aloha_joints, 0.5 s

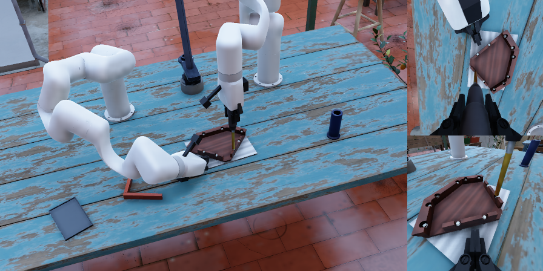R joints -45 74 65 107 -11 58 -106, 480 -81 31, -48 71 -52, 83 56 0, 0. L joints 31 6 6 114 -1 59 137, 461 38 199, 1 1 -100, -98 -17 -1, 33. Camera 1536 -289 1113, -73 15 -67, 27 96 -7
[0.537, 0.111, 0.100, 1.996, -0.025, 1.029, 2.396, 0.37, -0.786, 1.285, 1.127, 1.873, -0.196, 1.011, -1.855, 0.00]

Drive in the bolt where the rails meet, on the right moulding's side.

[0.536, 0.118, 0.100, 2.011, -0.024, 1.010, 2.396, 0.00, -0.781, 1.288, 1.110, 1.876, -0.206, 0.996, -1.855, 0.00]
